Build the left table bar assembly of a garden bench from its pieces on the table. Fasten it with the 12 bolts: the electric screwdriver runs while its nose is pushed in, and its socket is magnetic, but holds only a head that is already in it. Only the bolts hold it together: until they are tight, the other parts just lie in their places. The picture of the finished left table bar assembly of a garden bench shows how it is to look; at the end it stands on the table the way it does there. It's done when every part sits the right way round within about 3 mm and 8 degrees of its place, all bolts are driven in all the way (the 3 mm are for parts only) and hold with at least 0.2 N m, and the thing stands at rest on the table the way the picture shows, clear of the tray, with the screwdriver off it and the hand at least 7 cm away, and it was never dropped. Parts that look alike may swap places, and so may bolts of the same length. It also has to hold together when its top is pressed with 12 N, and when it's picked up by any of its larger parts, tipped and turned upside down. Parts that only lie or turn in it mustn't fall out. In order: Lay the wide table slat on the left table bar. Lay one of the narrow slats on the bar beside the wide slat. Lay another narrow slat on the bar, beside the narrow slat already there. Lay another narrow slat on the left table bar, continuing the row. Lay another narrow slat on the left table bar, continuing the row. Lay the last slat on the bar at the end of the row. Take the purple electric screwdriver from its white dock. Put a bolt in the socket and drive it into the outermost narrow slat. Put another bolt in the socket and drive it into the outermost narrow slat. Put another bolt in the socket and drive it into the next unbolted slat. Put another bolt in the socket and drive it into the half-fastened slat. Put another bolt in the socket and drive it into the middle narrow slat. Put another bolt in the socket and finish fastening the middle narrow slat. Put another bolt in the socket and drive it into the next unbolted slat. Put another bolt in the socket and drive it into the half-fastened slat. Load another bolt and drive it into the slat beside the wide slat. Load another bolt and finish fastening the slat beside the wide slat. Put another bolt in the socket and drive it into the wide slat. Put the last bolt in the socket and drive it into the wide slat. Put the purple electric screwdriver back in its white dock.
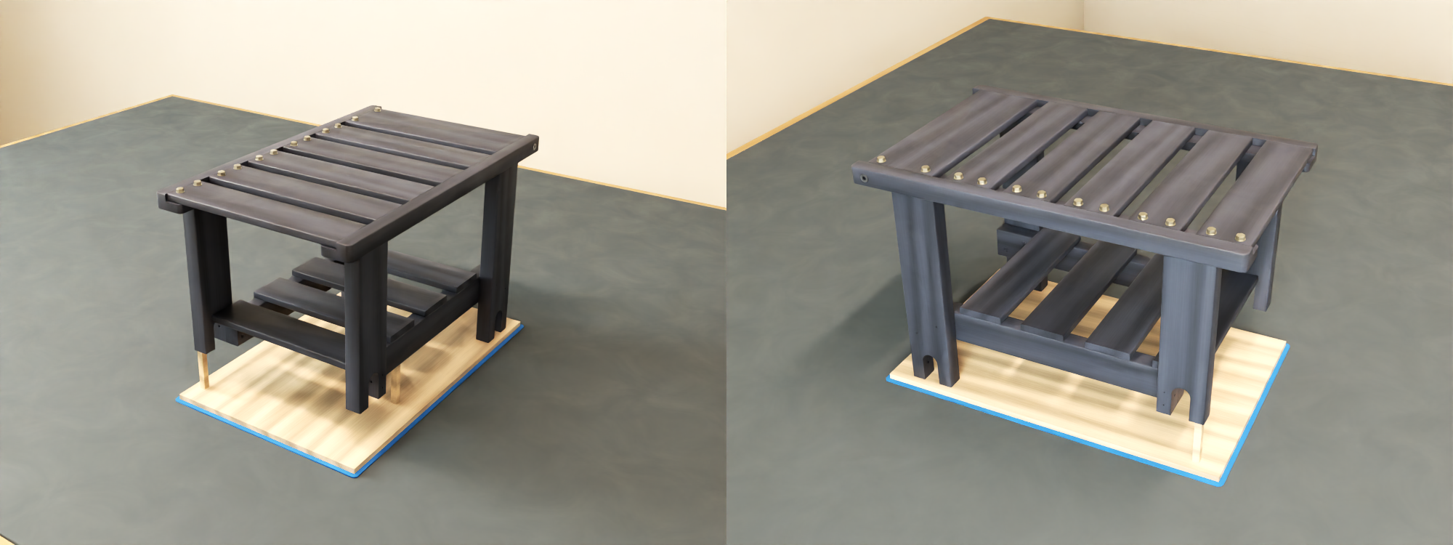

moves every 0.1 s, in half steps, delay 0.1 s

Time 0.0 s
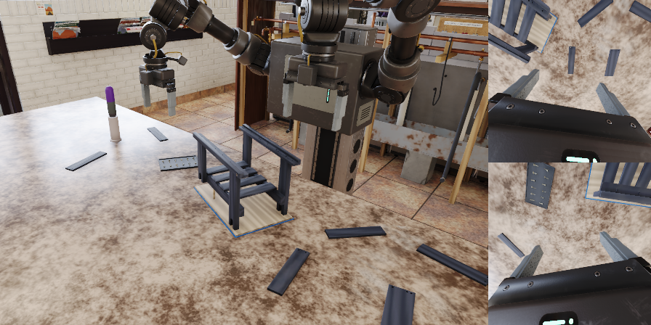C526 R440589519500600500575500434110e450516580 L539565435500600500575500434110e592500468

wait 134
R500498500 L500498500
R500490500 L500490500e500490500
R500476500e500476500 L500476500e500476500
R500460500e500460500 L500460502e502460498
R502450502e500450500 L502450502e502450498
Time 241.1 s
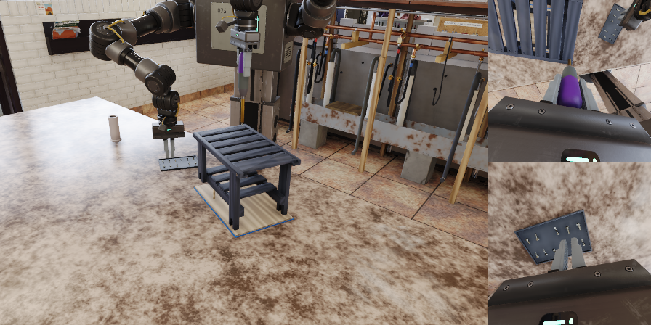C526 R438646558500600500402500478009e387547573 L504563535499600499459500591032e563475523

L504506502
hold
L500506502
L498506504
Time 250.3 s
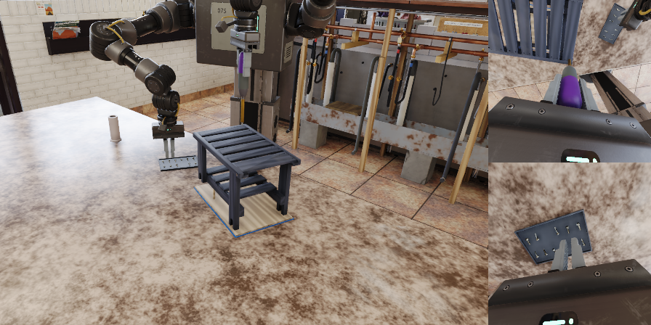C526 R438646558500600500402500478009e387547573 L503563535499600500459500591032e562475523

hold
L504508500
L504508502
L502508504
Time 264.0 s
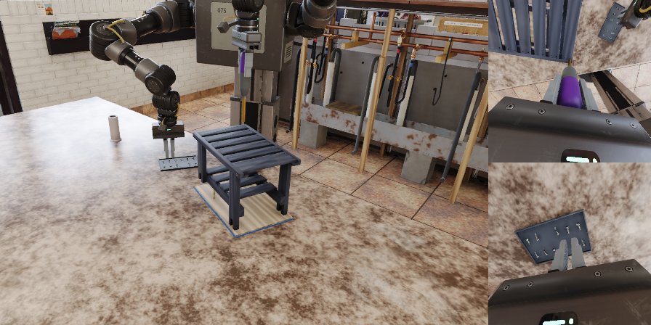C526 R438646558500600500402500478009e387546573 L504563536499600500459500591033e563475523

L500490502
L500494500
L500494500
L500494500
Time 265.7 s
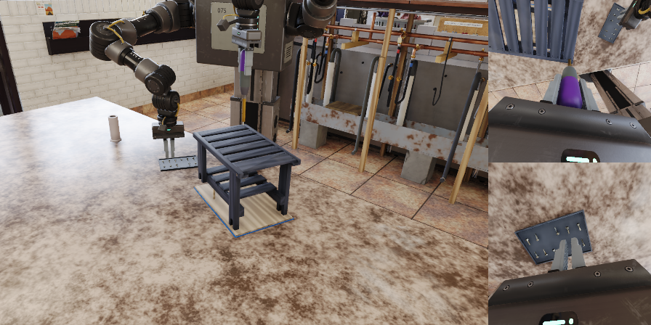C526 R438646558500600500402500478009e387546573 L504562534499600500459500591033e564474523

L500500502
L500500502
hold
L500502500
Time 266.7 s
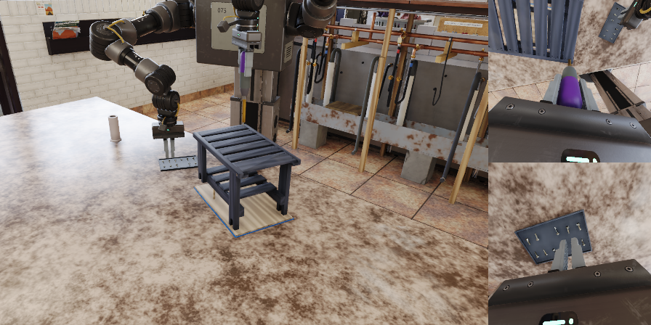C526 R438646558500600500402500478009e387547573 L505563535499600500459500591033e564475523

hold
hold
hold
hold
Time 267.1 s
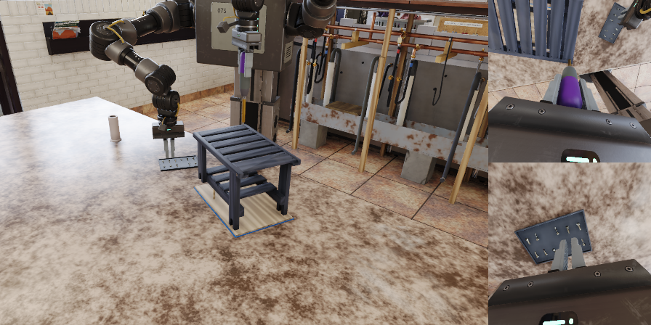C526 R438646558500600500402500478009e387547573 L504563535499600500459500591033e564475523

hold
hold
hold
hold
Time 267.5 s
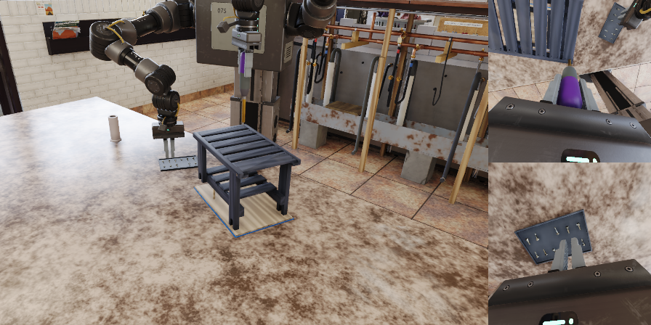C526 R438646558500600500402500478009e387547573 L504563535499600500459500591033e564475523

L500506496
hold
L502506498
L504506500
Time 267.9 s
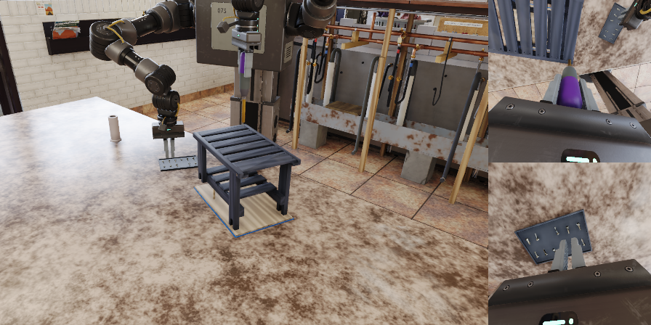C526 R438646558500600500402500478009e387547573 L504563534499600500459500591033e563475523

hold
L502506502
hold
L498506504
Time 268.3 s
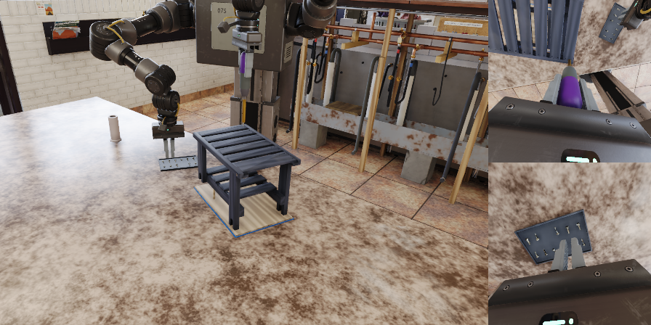C526 R438646558500600500402500478009e387547573 L505563535499600500459500591033e564475523

L498506502
L498506500
L498506498
L498506496
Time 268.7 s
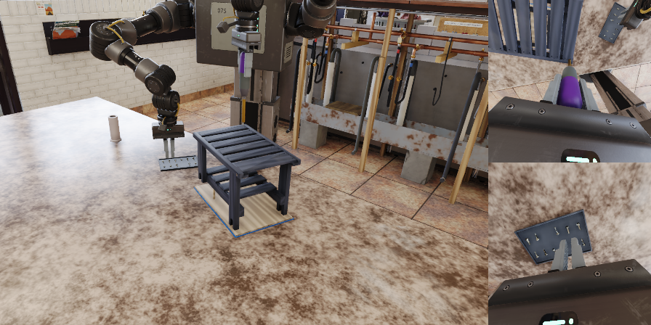C526 R438646558500600500402500478009e387547573 L504563535499600500459500591033e563475523

L500506496
L502506496
hold
L502506500
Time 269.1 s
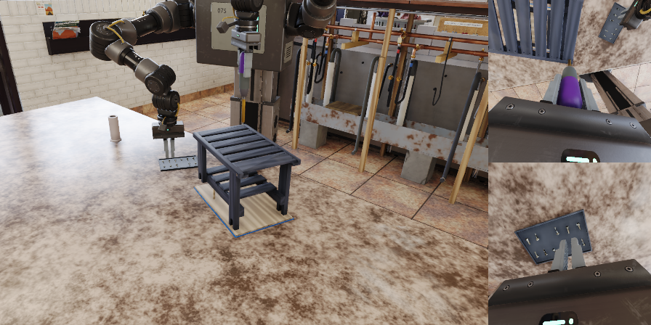C526 R438646558500600500402500478009e387547573 L504563534499600500459500591033e563475523

L502506502
hold
hold
hold
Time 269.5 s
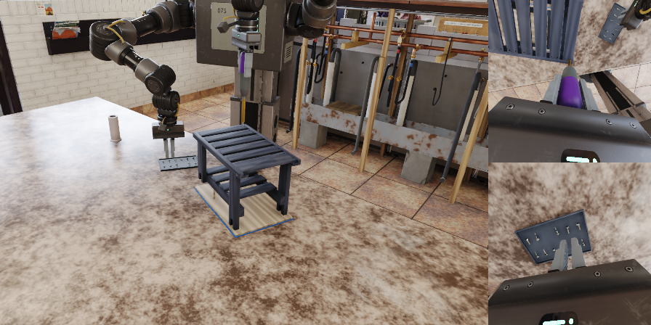C526 R438646558500600500402500478009e387547573 L504563535499600500459500591033e563475523

hold
hold
L500500500
L500492500
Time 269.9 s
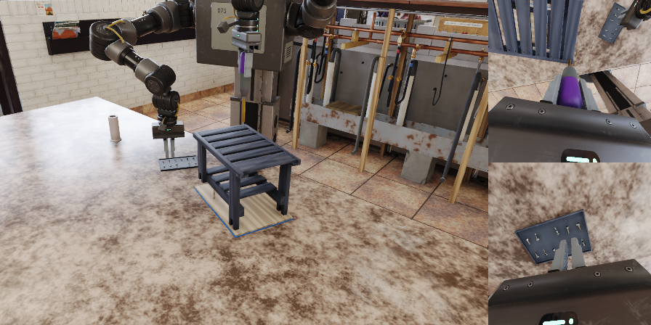C526 R438646558500600500402500478009e387547573 L504563535499600500459500591033e563475523

L500488500
L502490498
hold
L502494500
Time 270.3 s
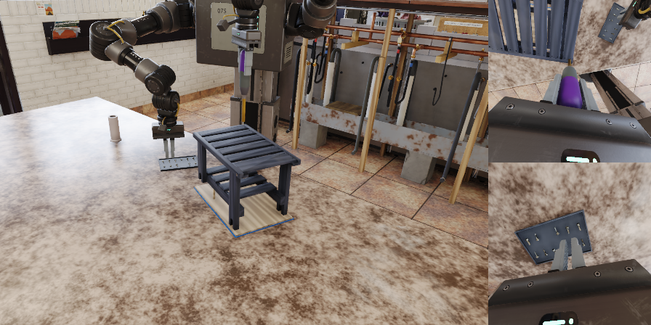C526 R438646558500600500402500478009e387546573 L504562534499600500459500591033e564474523

hold
hold
hold
hold
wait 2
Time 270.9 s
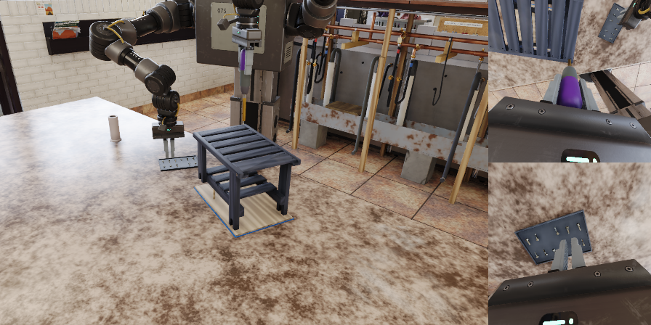C526 R438646558500600500402500478009e387546573 L505561534499600500459500591033e564474524

hold
L498498502
L494498506
L492498508
L494500506
hold
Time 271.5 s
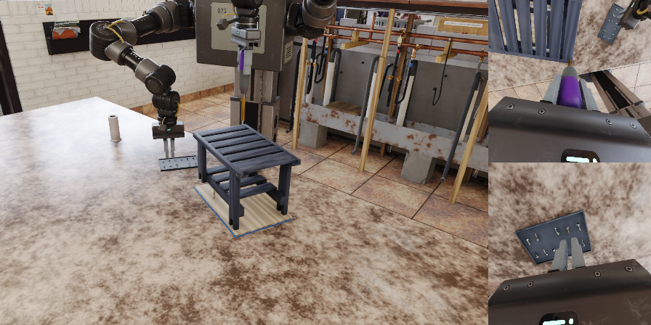C526 R438646558500600500402500478009e387546573 L504561535499600500459500591033e563474524

L500502502
hold
L500502502
hold
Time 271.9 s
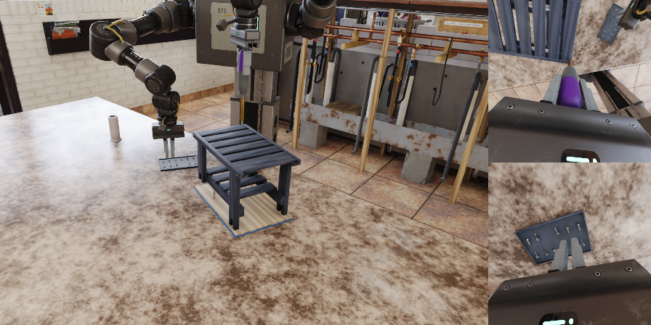C526 R438646558500600500402500478009e387546573 L503562536499600500459500591033e562474523

L500502500
hold
L500502500
L502506500
L500508500
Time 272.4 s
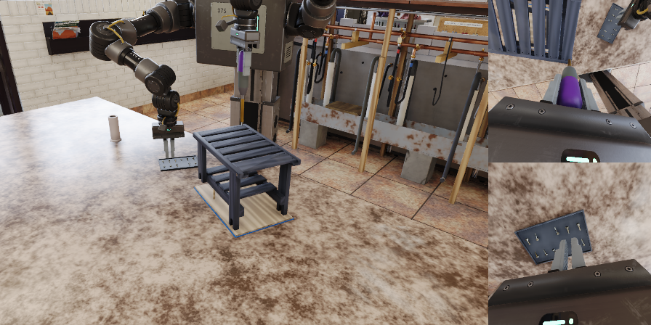C526 R438646558500600500402500478009e387546573 L503562536499600500459500591033e562474523

L500510500
hold
hold
hold
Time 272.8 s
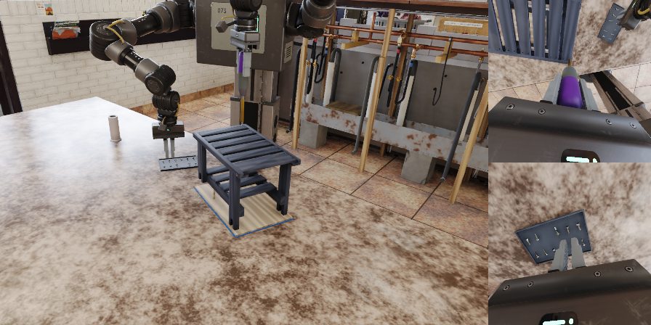C526 R438646558500600500402500478009e387547573 L503563536499600499459500591033e562475523

hold
hold
hold
hold
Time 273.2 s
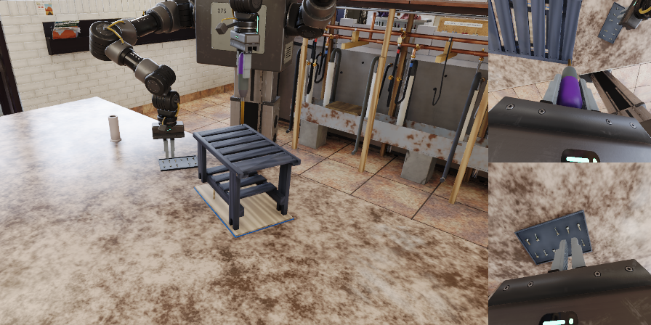C526 R438646558500600500402500478009e387546573 L503564535499600500459500591033e562475523

hold
hold
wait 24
R500502500 L500500500
R500512494 L500504500
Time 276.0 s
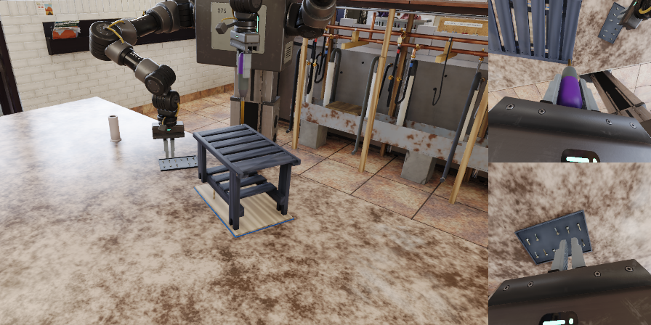C526 R438646558500600500402500478009e387547573 L503564535499600500459500591033e562475523

R502520490 L500508500
R502524490 L500510498
R502522492 L500514498
R500518494 L500512498
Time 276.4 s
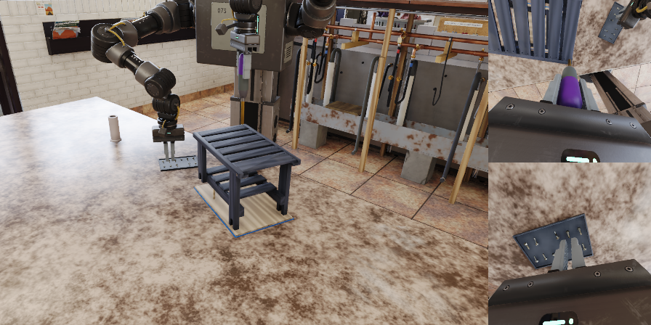C526 R438650557500600500402500478009e388549573 L503565535500600500459500591033e561476522

R500512496
R500508500 L500510500
R500508500
R500508500
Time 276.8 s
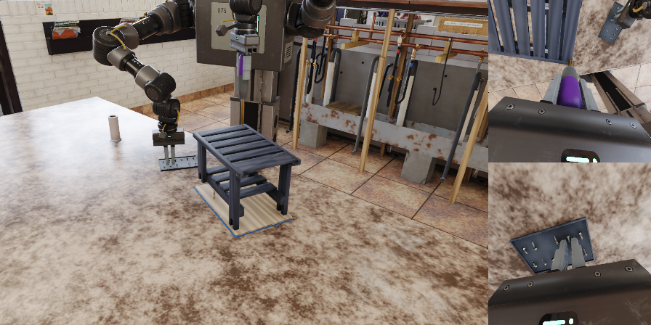C526 R438653556500600500402500478009e389551573 L503565535500600500459500591032e561476522

R498506498 L500510498
R500504498
R500504500500500500491 L500512498
R500502500
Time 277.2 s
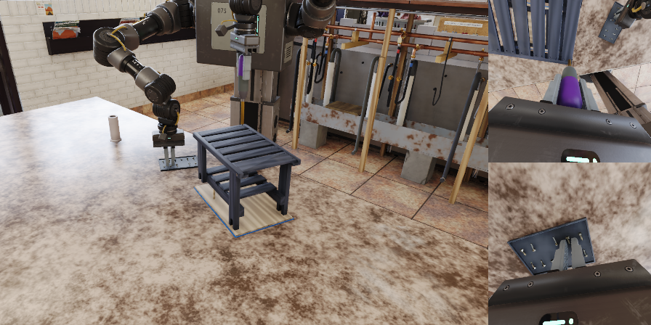C526 R438654556500600500402500478009e389552573 L503566535500600500459500591032e561476522

R500502500
hold
hold
hold
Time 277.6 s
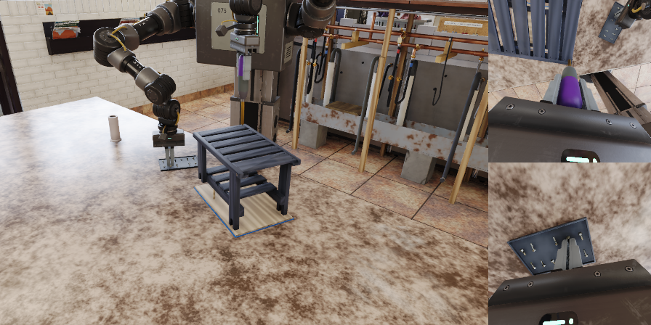C526 R438654556500600500402500478002e389552573 L503566535500600500459500591032e561477522

L500512500
hold
R500498498 L500512498
R500488498500498498500
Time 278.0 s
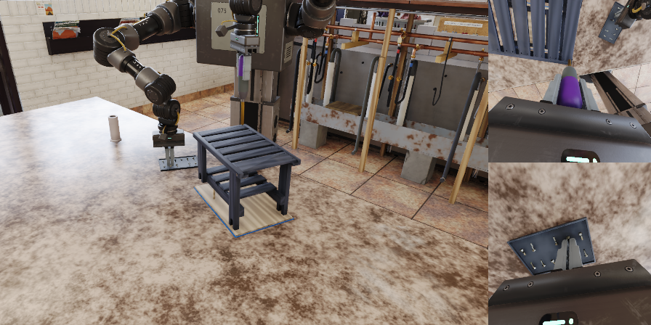C526 R438654556500600500402500478002e389552573 L503566536500600500459500591032e561477522

R506472498496494492500 L500512498
R518452500486486480500
R532440502478478466500
R544434502468472456500e411486575
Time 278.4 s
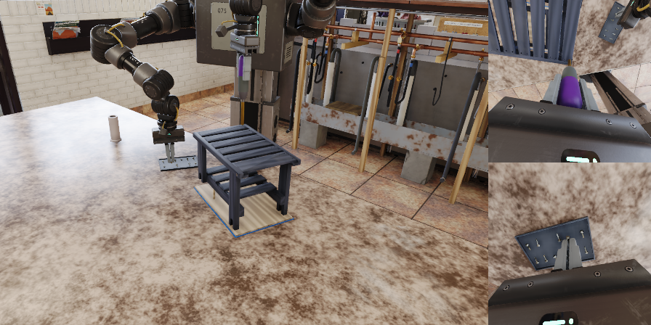C526 R441647556509599494404507471002e381548578 L503566535499600500459500591032e561477522

R552434502462468450500
R556436501456468450500 L500512498
R556438501454468450500 L500512498
R556438503450470452500
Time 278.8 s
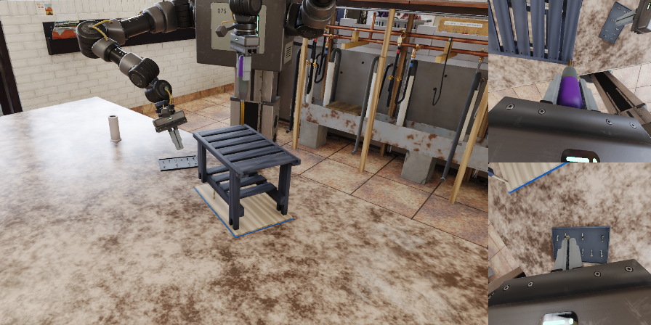C526 R451634557542587475418525448002e366551597 L503566535500600500459500591032e561477522

R556438503446474453500
R558438501442476453500 L500512498
R560436499440480455500
R562434497438482457500e505564556 L500512498
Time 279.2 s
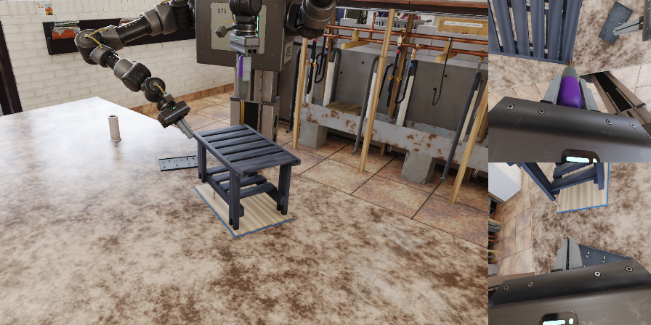C526 R461624557568562461435525428002e361559612 L503566535500600500459500591032e561477522

R562436495440486459500
R564446489444490463500
R560460487454496470500 L500512498
R546478486470498480500 L500512500
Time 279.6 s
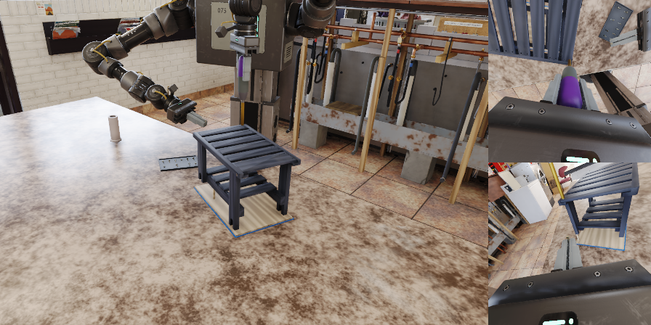C526 R475610556585520451449506414002e366575619 L503566535500600500459500591032e561477521

R530492488484500488500
R516498492 L500512500
R506502496498500498500
hold
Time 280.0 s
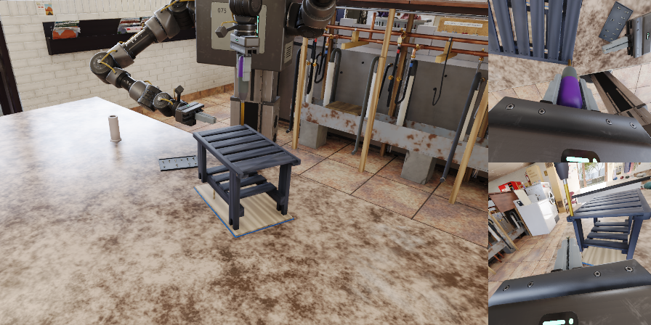C526 R480608554586509449449500414002e369580618 L503567535500600500459500591032e561477521

hold
R500500500
L498512500
hold
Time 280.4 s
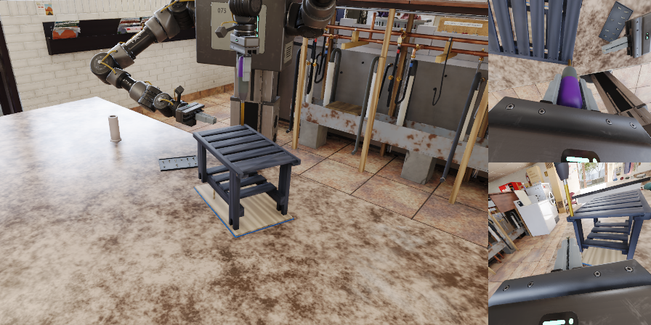C526 R480608554586508449449500414002e369580618 L503567536500600500459500591033e561477521

hold
L500512498
hold
hold
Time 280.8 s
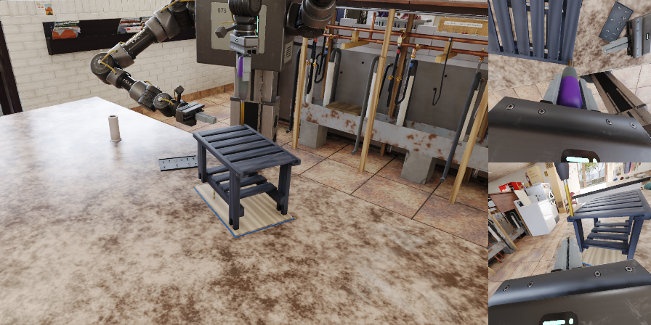C526 R480608554586508449449500414002e369580618 L503567536500600500459500591033e561477521

hold
hold
hold
hold
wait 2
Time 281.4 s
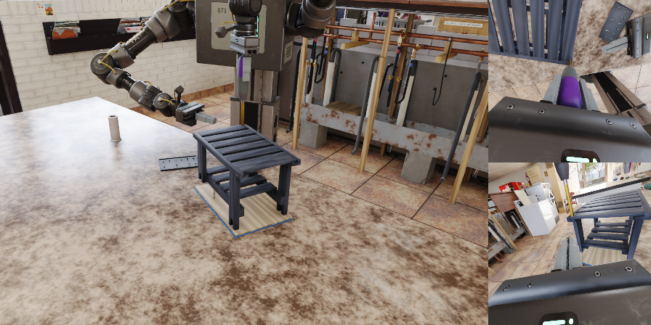C526 R480608554586508449449500414002e369580618 L503567535500600500459500591033e561477521

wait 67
L500506498
L500500498
L500488498
L500478500
L498472502e506478514
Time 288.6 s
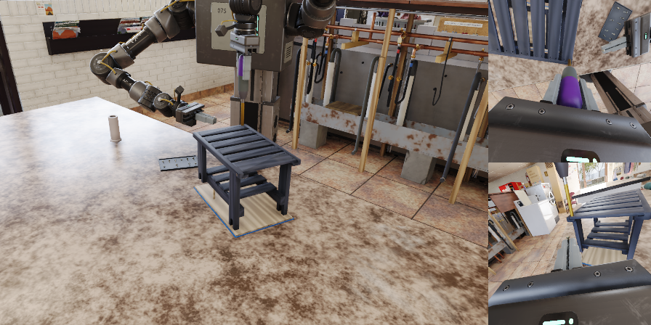C526 R480608554586508449449501414002e369580618 L503565535500600500459499591033e561477522

L494466506
L474468520
L450472538
L428480551
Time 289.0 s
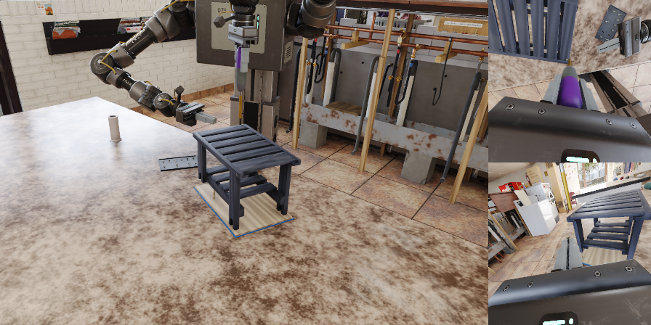C526 R480608554586509449449500414002e369580618 L500559538499600500459500591033e561472524

L417490561
L419504561e410494525
L427516557
L450522540
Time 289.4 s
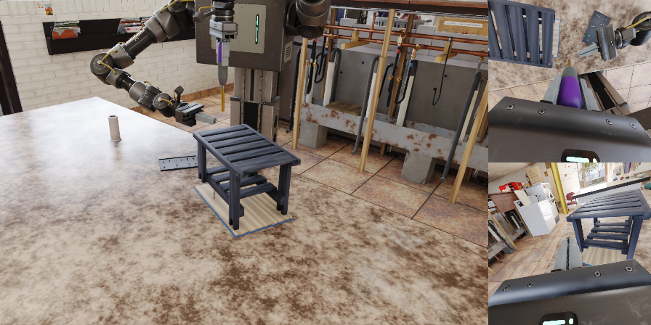C526 R480608554586508449449501414002e369580618 L483559551500600500459500591033e540470530

L472524522
L492520506
L500512500
L502506500
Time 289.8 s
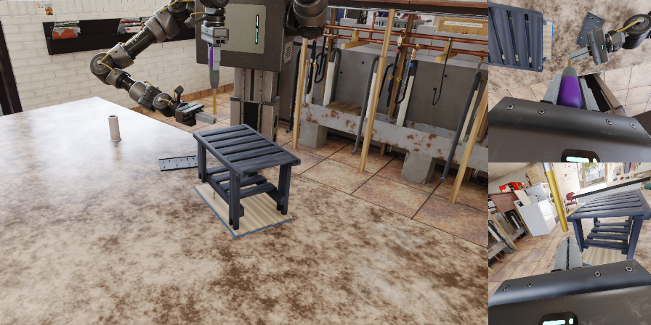C526 R480608554586509449449501414002e369580618 L480563553499600500459500591033e535473530

L502504502
hold
L500502502
hold
